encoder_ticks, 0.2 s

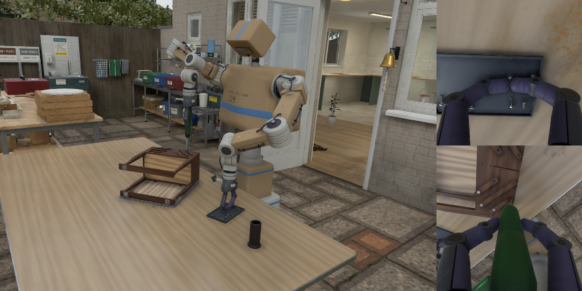R joints 121 11 -105 113 -73 24 -34, 323 -119 298, 1 -4 -100, -70 -71 2, 22, tips 0 -18 145, 0 21 145. L joints 59 32 -91 90 -71 -26 168, 329 241 -1, 0 0 -100, -91 -41 0, 0, tips 0 9 128, 0 -7 128. Torso joints 554. Base. Camera 1124 1257 654, -56 -78 -28, -82 57 4
3422,2173,859,3334,1217,2317,1665,22,0,-18,145,0,21,145,2717,2415,1015,3073,1241,1748,3958,0,0,9,128,0,-7,128,554,0,0,2048

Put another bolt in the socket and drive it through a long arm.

3411,2170,850,3335,1221,2307,1666,8,0,8,132,0,-19,124,2716,2413,1014,3072,1242,1747,3957,0,0,8,128,0,-6,128,554,0,0,2048
